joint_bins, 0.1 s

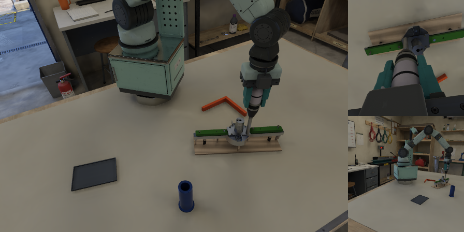R joints -61 41 6 94 -5 46 51, 220 446 212, 0 0 -100, 32 -95 0, 37. Camera 799 422 670, -68 -28 -68, -32 94 -7

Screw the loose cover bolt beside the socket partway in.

128 128 128 128 128 128 128 72
